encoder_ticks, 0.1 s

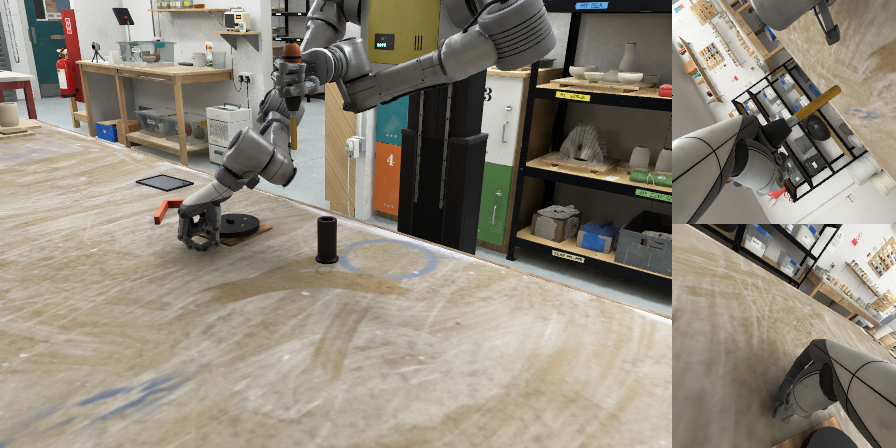R joints 40 5 -49 62 -4 -81 87, 711 -62 3, 1 0 -100, 84 -55 1, 0, tips 19 46 122, 19 58 123, 7 48 68, -11 46 61. L joints 67 48 -92 120 -17 -97 20, 665 181 348, 69 72 -6, -72 70 5, 0, tips 22 -64 115, 22 -41 73, 6 -40 72, -10 -37 66. Torso joints 781. Base. Camera 1307 857 457, -69 -63 -35, -67 74 1
2503,2108,1494,2756,1999,1131,3041,0,19,46,122,19,58,123,7,48,68,-11,46,61,2814,2598,997,3419,1857,941,2278,0,22,-64,115,22,-41,73,6,-40,72,-10,-37,66,781,0,0,2048

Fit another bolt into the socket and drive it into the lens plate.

2502,2107,1495,2762,2000,1123,3039,0,19,52,119,21,53,120,7,48,68,-11,46,61,2814,2599,999,3421,1860,942,2278,0,24,-71,111,22,-50,61,6,-50,64,-11,-45,60,781,0,0,2048
